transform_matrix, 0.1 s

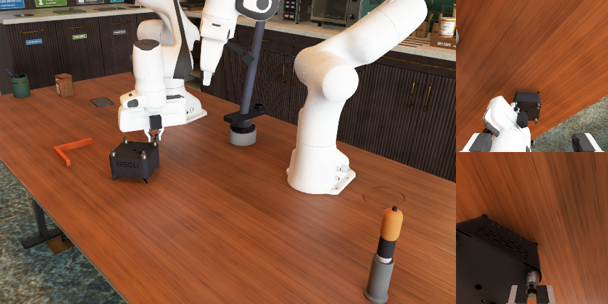R 362 -19 869, -1 0 -100, -93 36 1, 8. L 288 158 1085, 12 -13 -98, 73 68 0, 80. Camera 975 980 1368, -61 -66 -43, -74 67 1
right matrix: -0.356 -0.934 -0.005 0.362 -0.934 0.356 0.001 -0.019 0.001 0.005 -1.000 0.869; gripper: 0.008
left matrix: -0.673 0.730 0.120 0.288 0.719 0.683 -0.128 0.158 -0.175 0.000 -0.985 1.085; gripper: 0.080

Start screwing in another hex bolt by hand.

right matrix: -0.356 -0.934 -0.005 0.362 -0.934 0.356 0.000 -0.019 0.002 0.005 -1.000 0.867
left matrix: -0.673 0.730 0.120 0.288 0.719 0.683 -0.127 0.158 -0.175 0.001 -0.985 1.085
